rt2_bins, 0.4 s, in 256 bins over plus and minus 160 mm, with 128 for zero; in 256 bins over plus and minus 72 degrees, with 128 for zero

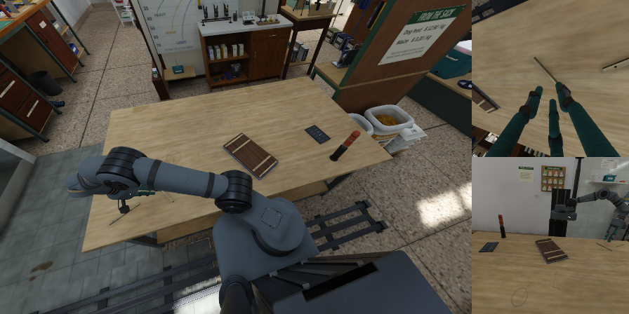R 412 441 75, 23 -35 -91, -51 75 -42, 34. Base. Camera 8 149 802, 54 -16 -83, -29 -96 0

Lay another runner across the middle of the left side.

0 122 132 124 128 128 127 187 128 128 128
